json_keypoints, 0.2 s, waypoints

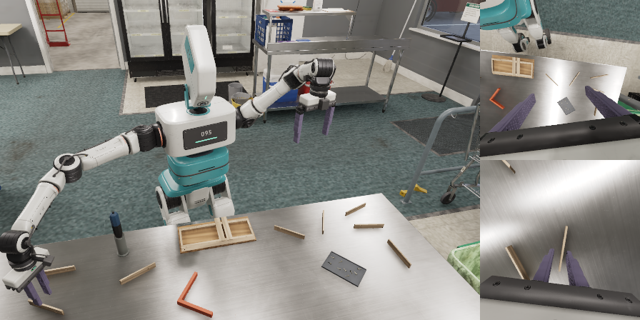R 390 -709 60, 0 0 -100, 71 -70 0, 31. L 459 299 458, 0 0 -100, 0 100 0, 128. Base. Camera 1246 -464 1035, -72 42 -55, 48 87 3
{"right": {"points": [389.7, -708.2, 180.3, 371.7, -690.9, 60.2, 407.9, -726.4, 60.4]}, "left": {"points": [458.6, 298.7, 578.0, 458.6, 372.6, 458.0, 458.4, 224.6, 458.0]}, "base": [0.0, 0.0, 0.000]}

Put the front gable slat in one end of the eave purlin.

{"right": {"points": [392.6, -709.5, 172.3, 376.0, -693.6, 52.2, 409.3, -726.4, 52.4]}, "base": [0.0, 0.1, 0.000]}
